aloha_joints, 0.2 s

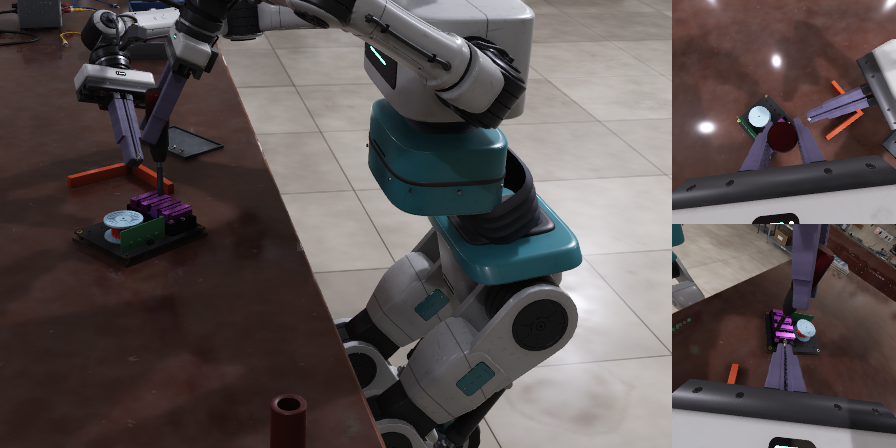R joints 79 32 -76 67 -52 74 -92, 543 -37 88, -14 78 -60, 89 37 26, 2. L joints 124 16 -109 98 -83 73 -100, 517 33 160, 43 0 -90, 1 -100 0, 37. Torso joints 213. Base. Camera 589 1675 758, -20 -88 -42, -98 21 4
[2.166, 0.285, -1.904, 1.712, -1.457, 1.272, -1.748, 0.29, 1.374, 0.555, -1.326, 1.161, -0.905, 1.294, -1.607, 0.01, 0.213, 0.000, 0.000, 0.000]

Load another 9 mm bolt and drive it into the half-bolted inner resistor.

[2.164, 0.282, -1.920, 1.722, -1.465, 1.251, -1.735, 0.20, 1.316, 0.394, -1.295, 0.962, -0.815, 1.296, -1.578, 0.00, 0.217, 0.000, 0.000, 0.000]
